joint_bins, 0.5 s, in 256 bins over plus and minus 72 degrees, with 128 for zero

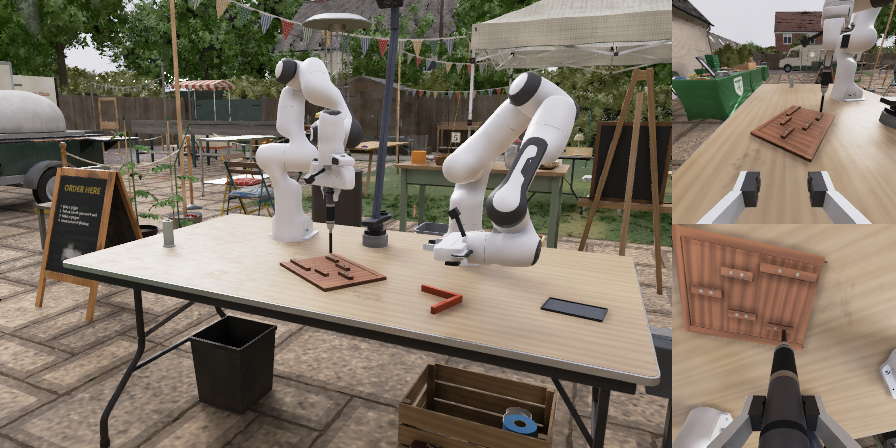R joints 18 -24 37 155 19 45 62, 289 -48 231, 2 0 -100, -38 -93 -1, 29. L joints -81 40 51 138 44 73 30, 449 351 148, 1 -100 -4, -100 -1 0, 40. Camera 1811 738 511, -87 -44 -21, -45 89 0

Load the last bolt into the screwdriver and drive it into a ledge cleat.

127 131 130 129 127 123 129 0 128 128 128 128 128 128 128 126
